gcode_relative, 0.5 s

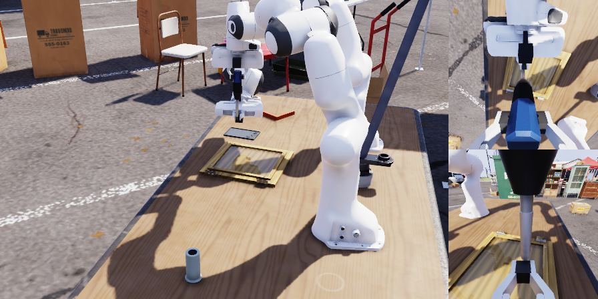R 502 -112 166, -16 98 -14, 99 16 0, 0. L 502 -99 345, 0 0 -100, -98 -18 0, 32. Camera 34 1705 901, 25 -87 -43, -96 -28 0

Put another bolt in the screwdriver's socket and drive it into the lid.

T1 G91 G1 X1.4 Y-10.8 Z1.8
T2 G91 G1 X0.0 Y0.0 Z0.0 A0.0 B0.0 C0.0 S0.0
